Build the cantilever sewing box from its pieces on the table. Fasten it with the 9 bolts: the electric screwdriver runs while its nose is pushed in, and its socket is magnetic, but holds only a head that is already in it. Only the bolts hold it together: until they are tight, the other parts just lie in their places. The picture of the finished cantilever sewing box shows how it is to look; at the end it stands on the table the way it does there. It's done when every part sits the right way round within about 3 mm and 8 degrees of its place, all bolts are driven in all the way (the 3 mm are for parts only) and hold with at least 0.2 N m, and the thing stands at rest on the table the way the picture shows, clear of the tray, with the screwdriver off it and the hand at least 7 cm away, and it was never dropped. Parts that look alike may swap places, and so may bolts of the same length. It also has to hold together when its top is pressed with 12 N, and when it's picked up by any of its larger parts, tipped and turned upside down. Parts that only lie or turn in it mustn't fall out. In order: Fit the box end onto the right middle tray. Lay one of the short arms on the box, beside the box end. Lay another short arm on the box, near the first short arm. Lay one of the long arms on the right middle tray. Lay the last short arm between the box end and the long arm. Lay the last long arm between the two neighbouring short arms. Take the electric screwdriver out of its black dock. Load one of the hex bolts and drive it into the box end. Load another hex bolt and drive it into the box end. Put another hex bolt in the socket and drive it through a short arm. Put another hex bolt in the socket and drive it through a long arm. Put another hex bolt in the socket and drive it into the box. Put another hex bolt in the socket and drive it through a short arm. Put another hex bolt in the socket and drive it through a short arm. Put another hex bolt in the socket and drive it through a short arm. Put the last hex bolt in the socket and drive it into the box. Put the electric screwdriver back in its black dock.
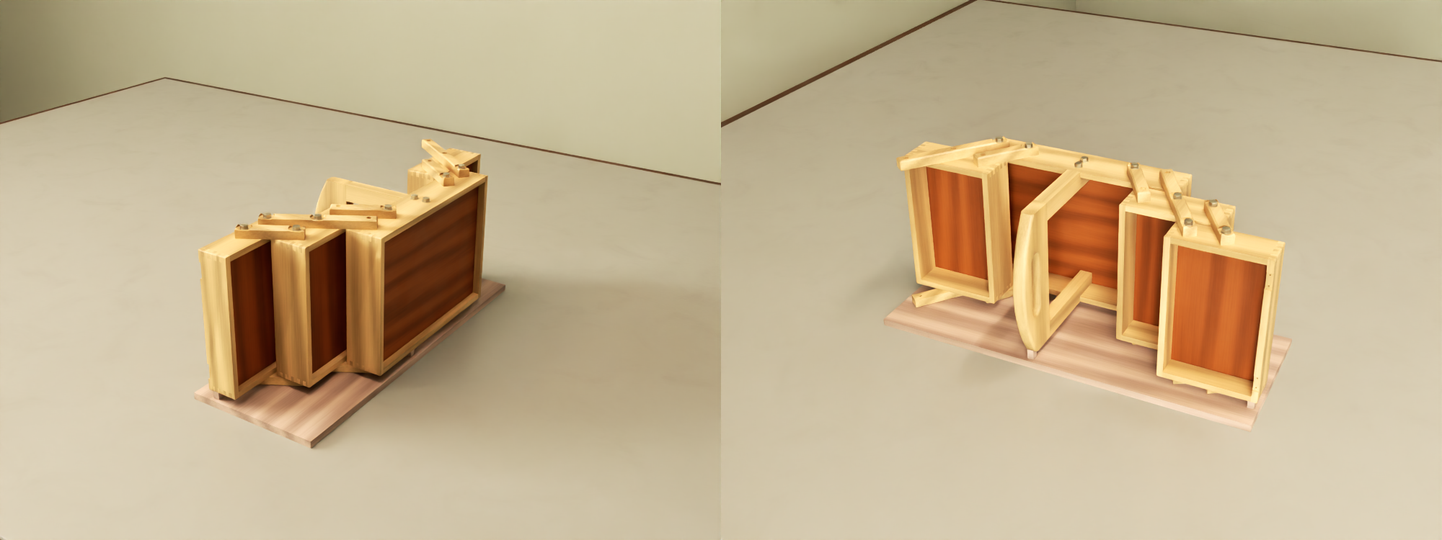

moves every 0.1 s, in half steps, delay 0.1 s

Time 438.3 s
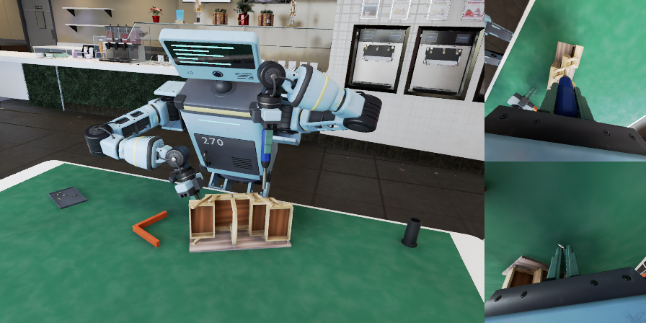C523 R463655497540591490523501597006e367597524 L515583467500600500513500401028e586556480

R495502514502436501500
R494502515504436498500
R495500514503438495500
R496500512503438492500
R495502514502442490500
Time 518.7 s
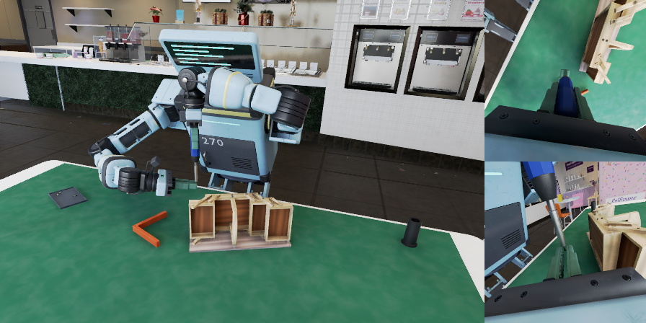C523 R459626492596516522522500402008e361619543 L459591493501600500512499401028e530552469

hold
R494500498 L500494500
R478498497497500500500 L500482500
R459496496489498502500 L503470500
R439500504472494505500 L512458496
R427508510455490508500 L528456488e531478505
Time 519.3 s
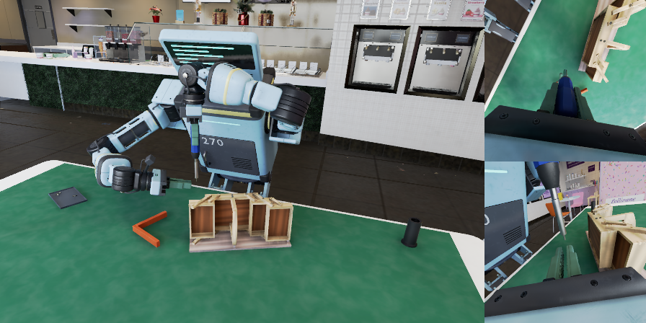C523 R451626492596520522524491403008e358617546 L460586492501600500512500401028e531549470

R427512517443484509500 L556470476e567472505
R429514521434480510500 L581488468e593482504
R431516522432478511500e474478538 L593496465
R431518522434474510500 L594496463
R429518521436470511500 L594498463
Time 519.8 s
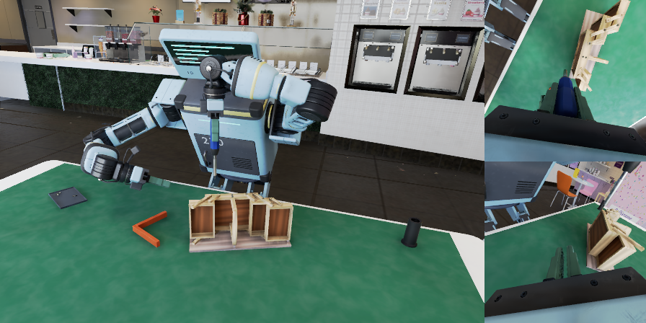C523 R429630498588543521545439435008e350612557 L483582483500600500512500401028e553547470

R429518521436468511500 L595502461
R429516521436464511500 L595500461e594518522
R429516521439462514500e480478535 L591498464e595504535
R426514522442460513500 L590498465
R427514520442456513500 L589498467e579520533
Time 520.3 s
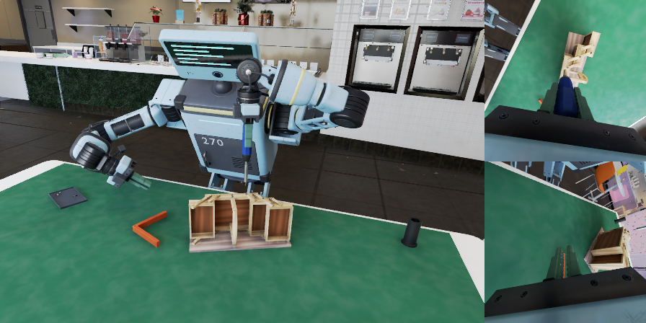C523 R411634503577562518564424490008e345607567 L506582474500600500512500401028e578552477

R429518521445454513500 L583502465
R429516521446452514500 L572504470
R426514522451450515500 L545506480
R426514522453448516500 L521504490
R426514522454446517500e490472535
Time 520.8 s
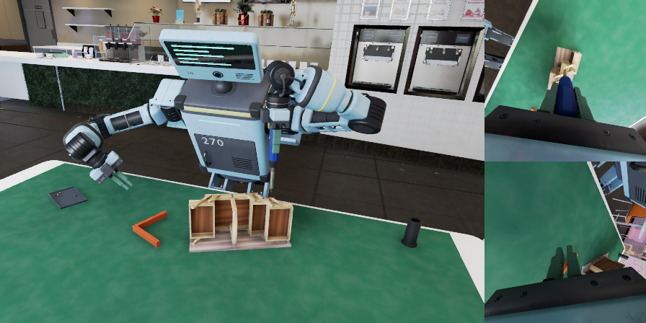C523 R391638509560579514562443554008e342603576 L521584468501600500512500401028e591558482

R427514520457444516500 L500500500
R430512520460442516500 L500500500
R430514520464442516500
R429512519466442518500
R427512520469442520500
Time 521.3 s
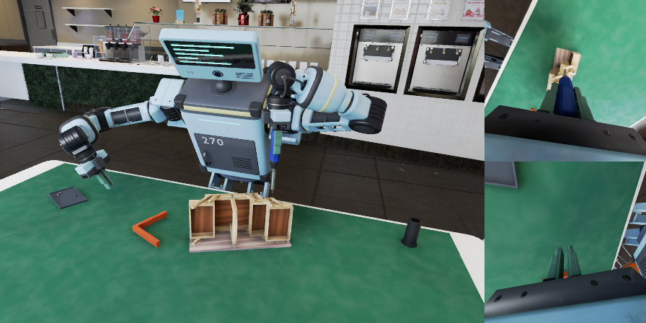C523 R372642514541591510527478594008e340596585 L521584467501600500512500401028e591558483

R426510522472440519500
R429512521475438519505
R427512520476436520500
R427512520481436521500
R427512520484436520497
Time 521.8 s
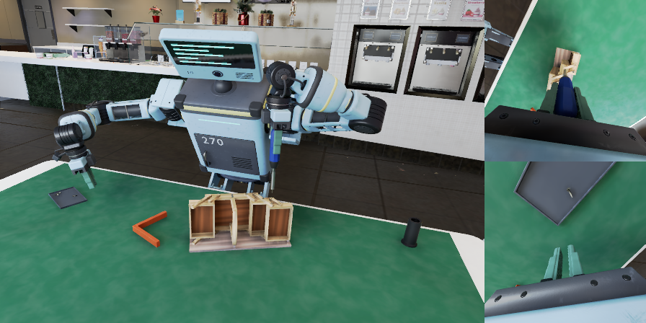C523 R350646520517598505466501594013e340590594 L521584467501600500512500401028e591558483

R430512520485438521500
R434514518488440521500
R445518516492448519500
R464522509495466514500
R482520505498484506500
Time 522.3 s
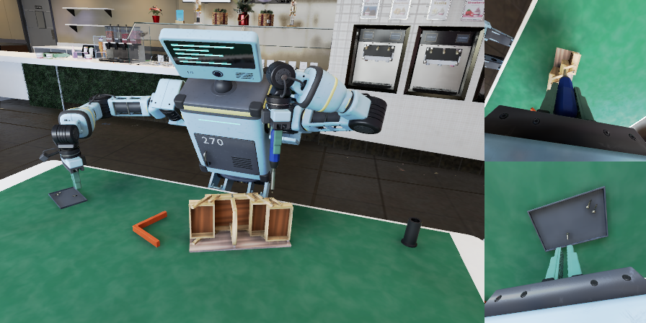C523 R337650524501600501430500571009e340584600 L521584467501600500512500401028e591558483

R494512501499494502500
hold
hold
hold
hold
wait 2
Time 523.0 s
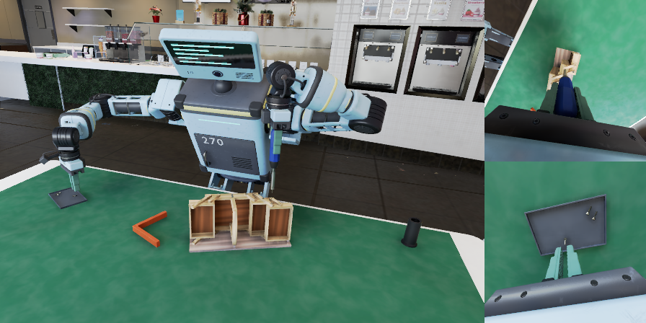C523 R336651524500600500428500569009e340584600 L521584467501600500512500401028e591558483

hold
hold
hold
hold
hold
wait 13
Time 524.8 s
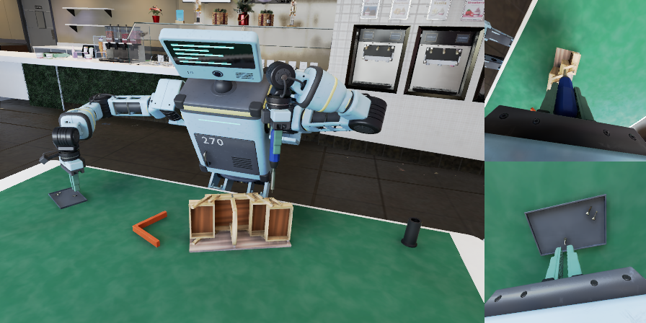C523 R336651524500600500428500569009e340584600 L521584467501600500512500401028e591558483

hold
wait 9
R500504500500504500500 L500500500
R500516500500516500500 L502508501
R500526500500524500500 L502516501
R500528500500518500500 L500518500
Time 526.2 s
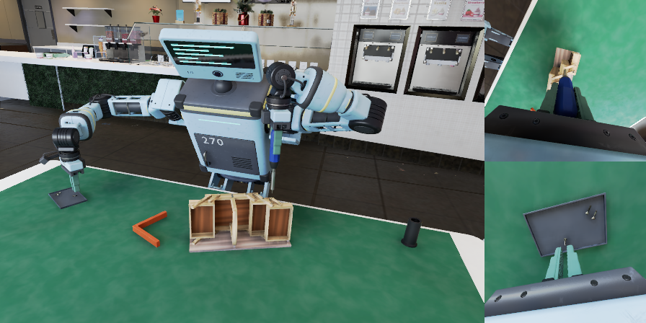C523 R336654524500600500433500575009e340585600 L522585467501600500512500401028e591559483

R497524500500508500500 L499516502
R499516502 L499510502
R500508500 L500506500
R500504500
R500504500 L500502500
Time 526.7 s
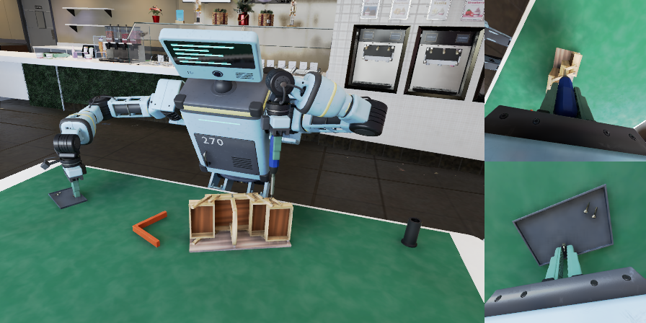C523 R336658524501600500438500578009e340587600 L521589468501600500512500401028e592560483

L500504500
hold
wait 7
L500500500
L498500499502498501500
hold
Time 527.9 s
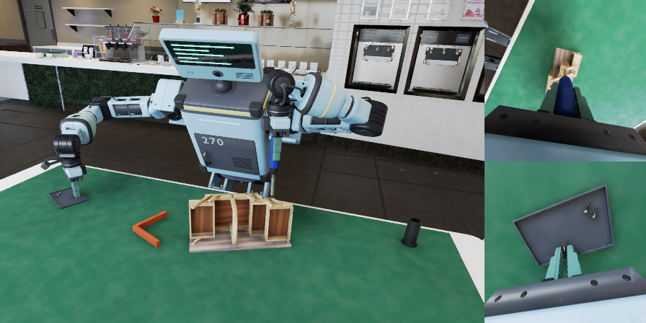C523 R336658524500600500438500578009e340587600 L521589468500600500513500401028e592561483

L497498500500500500500
L498496503
hold
hold
L500500500
L501502498
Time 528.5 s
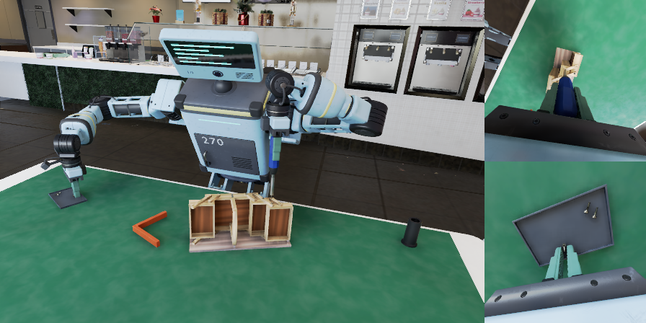C523 R336658524500600500438500578009e340586600 L521589468501600500513500401028e592560483

hold
hold
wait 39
R500504500500500500491 L500500500
L500504500
L500508500
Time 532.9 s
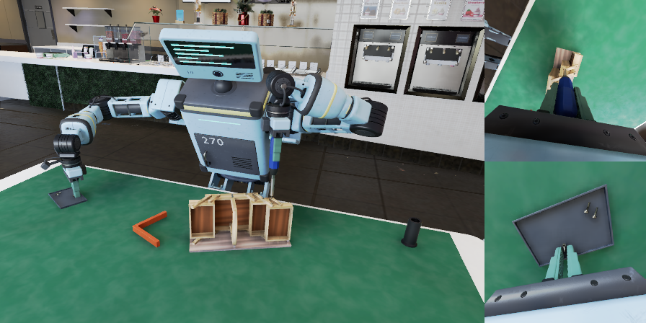C523 R336658524500600500438500579002e340586600 L521590468500600500513500401028e592561483

L498508499
L498508499
L500510500
R500500500 L500512500
R502490501 L500512500
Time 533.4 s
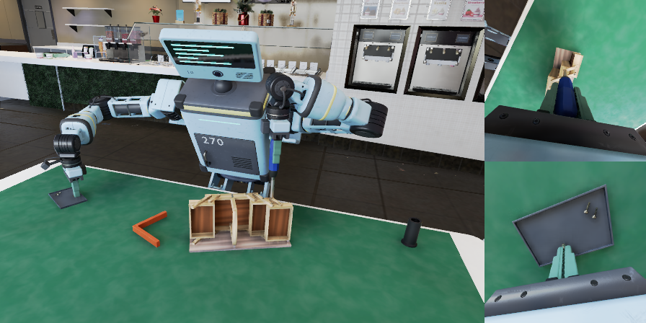C523 R336658524500600500438500578002e340586600 L521592468500600500513500401028e593562483

R506476495500504497500
R520464482497516493500 L500510500
R540462467499530487500
R561468450499546480500
R575474435498556474500e498530457
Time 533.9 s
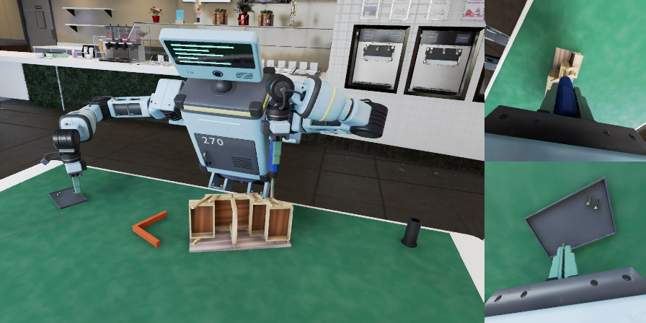C523 R342651519507600498452505588002e340589596 L521592468500600500513500401028e593562483

R580476431499560473500
R580476431501560471500 L500510500
R582478435505560469500
R583474433509560470500
R584474439513556470500
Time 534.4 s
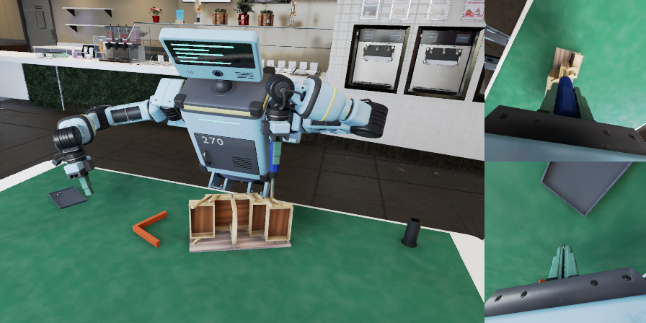C523 R364644501530595490508508599002e341598582 L521592468501600500513500401028e593562483

R584472442515554471500
R588472447519554472500
R590470451524550473500e515520437 L500510500
R589472452528548473500 Le503500502
R589472452529548472500
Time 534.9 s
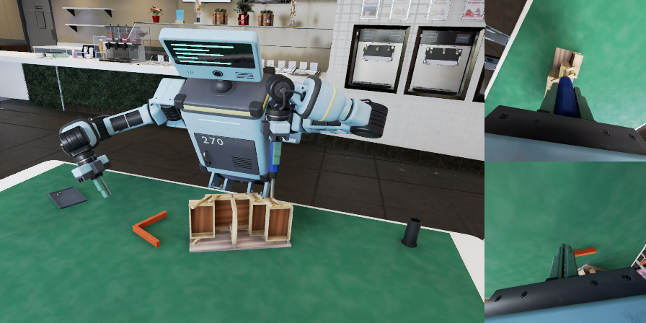C523 R390636485549586488557479580002e345605565 L521592468500600500513500401028e593562483

R591472454531548473500
R591474456534546475500 L498510499
R591468461536544476500
R592466466539544479500
R593464475544544482500
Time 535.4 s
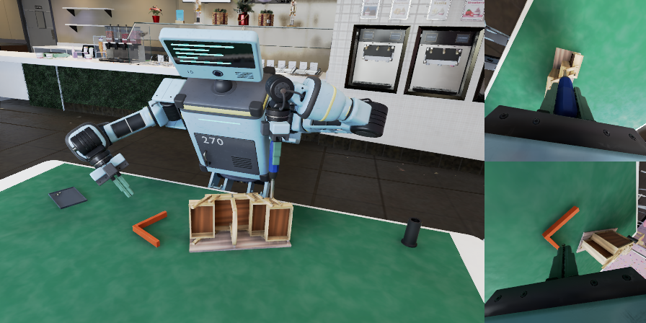C523 R415627474563577491574444538002e353609548 L521592468501600500513500401028e593561483

R593462482547544484500 L500510500
R594460485549542485500e532486440
R594458485550540488500
R593460482551540489500
R594462485553542491500
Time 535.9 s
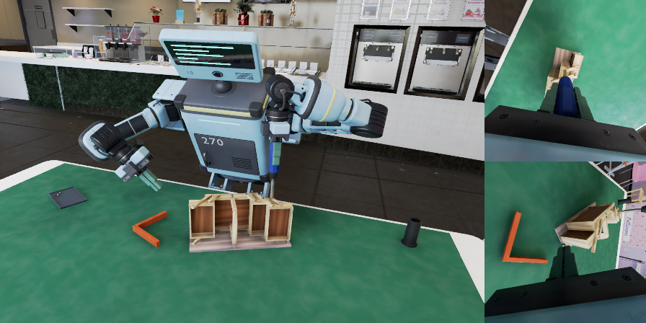C523 R440616470570572500570432479002e364606531 L521593468501600500513500401028e593562483

R591474492555542494500 L500510500
R587484497554542499500
R584496505557544503500
R582504511557544506500
R581506513558544508500
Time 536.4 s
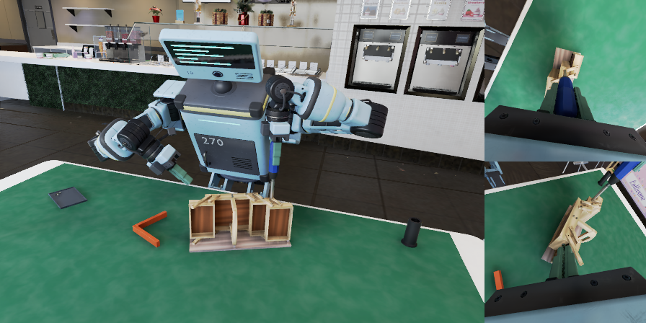C523 R464613470571570508550458424002e376602519 L521593468500600500513500401028e593562483

R580504512556544510500e546480466
R575508511552540509500 L500510500
R565514511543534508500
R548524509528522505500
R531528505512510504500
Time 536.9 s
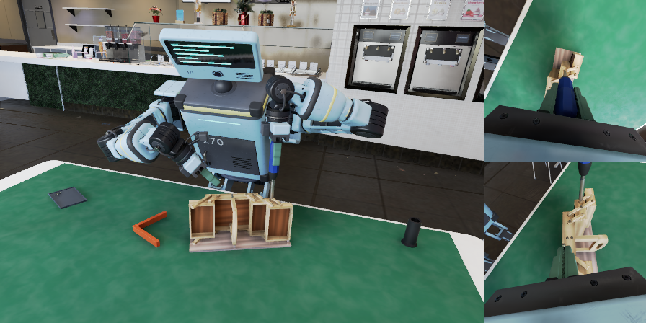C523 R482615473569571515524497403002e387600512 L522593468500600500513500401028e593562483

R519534504
R515532503 L500510500
R510524502
R504516501
R501510498
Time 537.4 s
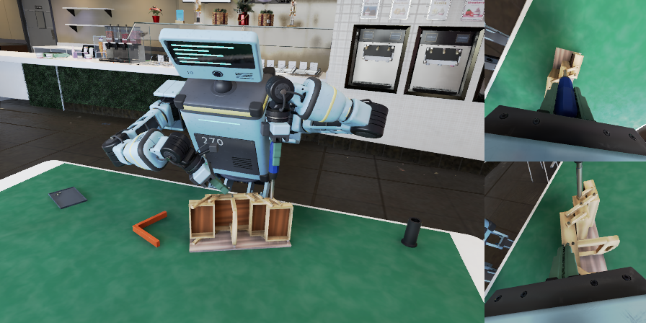C523 R486623474568571515522500402002e389604512 L521593468500600500513500401028e593562483

R501506498
hold
hold
hold
hold
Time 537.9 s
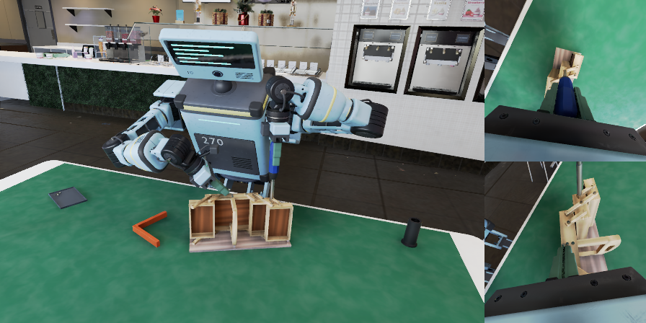C523 R486623474569571515522500402002e389604512 L521593468500600500513500401028e593562483

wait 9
L498504499
L498496499
R500504500 L500488500
L500484500
R500504500500500500500 L497470500
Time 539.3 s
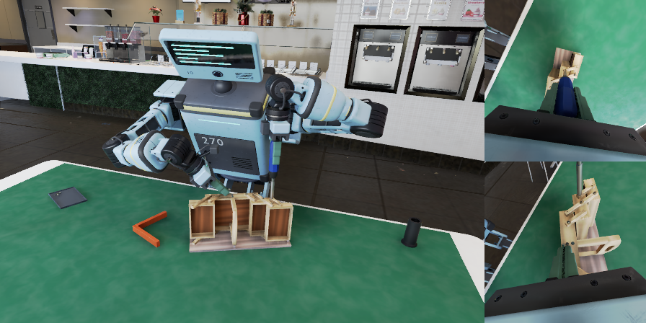C523 R486623474569571516522500402002e389604512 L521591468500600500513500401028e593561483

L492462504500496500500
R494492498 L473462511500478500500
R488476496500500500500 L449466521500460500500e460460484
R474462502502500494500 L426478529500444500500
R462462510502500487500 L410492538500434500500
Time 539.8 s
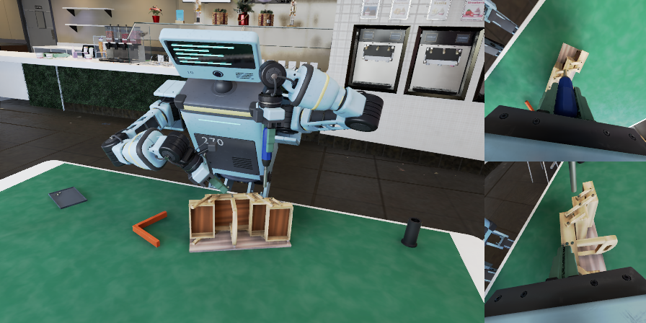C523 R483619474570570516522500402002e387602512 L511583472500600500539500408028e583553479

R453482526504500476500 L406498537500430500500e424456479
R448508539508500464500 L404498536500428500500
R445526547510500458500 L404500536500428500500
R441530549511498456500e447580590 L405500539499428502500e415452497
R442532548509498455500 L406498537499428502500
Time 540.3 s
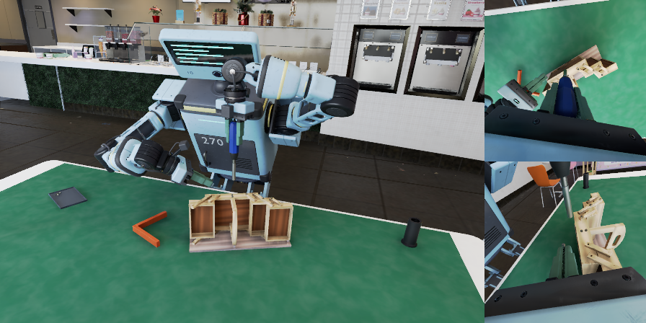C523 R468621485590539520522500402002e373619530 L483583483501600499591499458028e561541475

R443530543509500455500 L406496537499428502500
R453524536510500465500 L406498537502428501500e406478503
R468516524506500477500 L410500538500430503500e408490502
R486510512502498490500 L429500529499444502500e426502502
R497504505 L453498518499462502500
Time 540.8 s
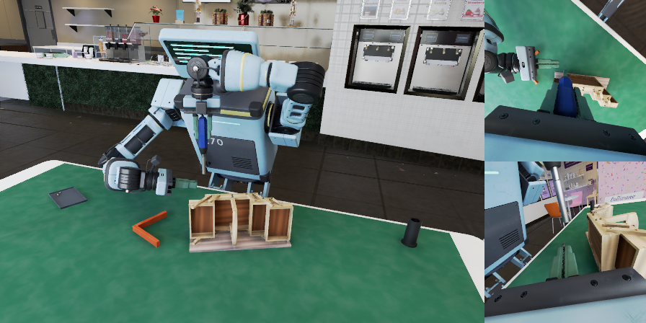C523 R459626492596516522522500402002e368631547 L461583492501600499599500516028e537535476

R502500501500500500500 L476498510502480501500
L493498503500492500500
R500500500
hold
L500498500
hold
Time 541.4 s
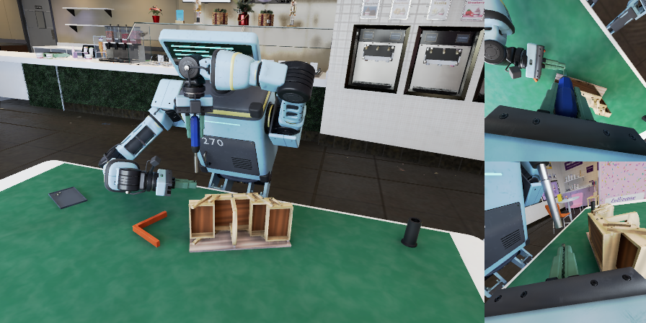C523 R459626492596516521522500402002e368631547 L459583492500600500598500522028e534535477

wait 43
L499508502
L497520500
L497528500
L499526502
L500520500
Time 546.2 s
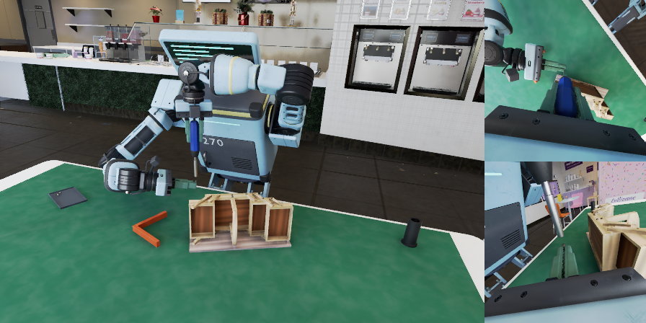C523 R459626492596516521522500402002e368631547 L458588493501600499598500522028e533537476

L500514500
L500510500500506500500
L500506500500514500500
L498504499500524500500
L497502500500536500500
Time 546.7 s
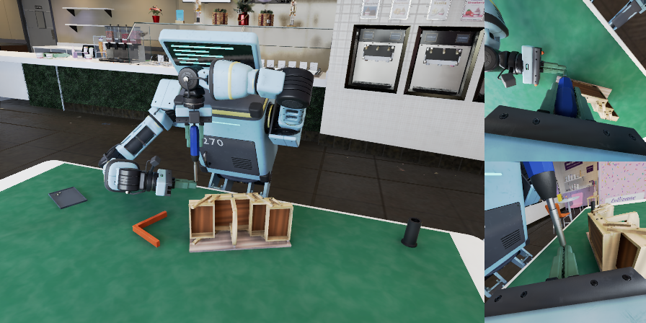C523 R459626492596517521522500402001e368631547 L458591493500600500599500512028e533539474

L499500502500550500500
L500500503500562500500
L504500501502572501500e502520490
L504500498502576501500
L501500498502580501500
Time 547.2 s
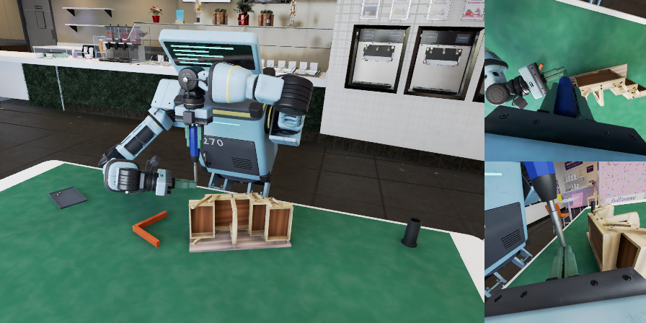C523 R459626492596516521522500402002e368631547 L459591492500600500585500448028e532545472

L498500499501582498500e492522490
L497500500500582500500
L499500502500584500500
L499500502500578500500
L500500500500568500500e496514495
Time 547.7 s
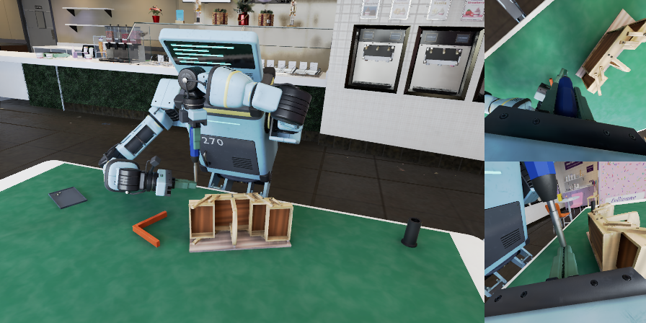C523 R459626492596516522522500402001e368631547 L458591492501600500533499405028e530551469

L500500500502544501500
L502500501502518501500
hold
L499498502
hold
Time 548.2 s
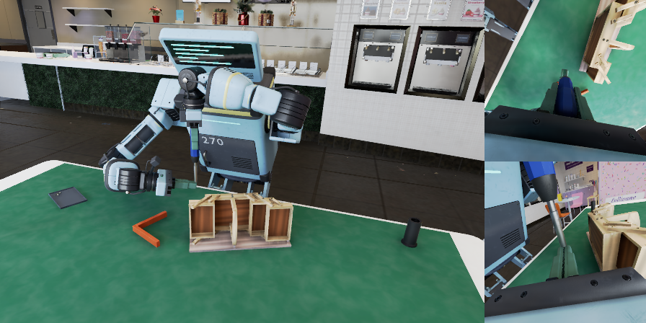C523 R459626492596516522522500402001e368631547 L458592492500600500513500401028e530552469

hold
hold
hold
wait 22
R500500500500500500514
R500500500500500500508
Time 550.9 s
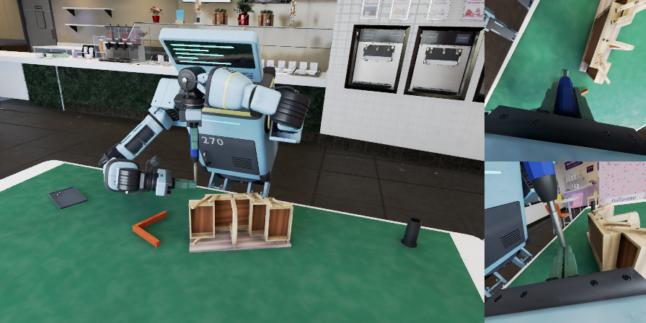C523 R459626492596516522522500402012e368631547 L458592493500600500513500401028e530552469

hold
hold
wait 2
R496500499 L500496500
R481498496 L500484500
R459498496500500503503 L504468498
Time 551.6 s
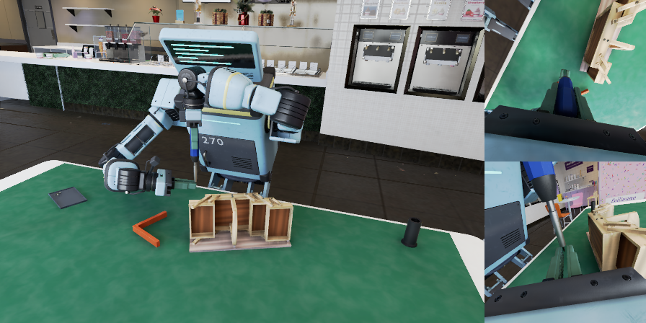C523 R457626492596516522522500402008e368630547 L458590492500600501513501401028e530552469

R432502504498500510503 L513456495e515468510
R412508514496500519496 L528454488e536456515
R404516523494500525500 L554468474
R403522527495500528493 L577486463
R403522527494500530500e452450545 L589494457e589512494
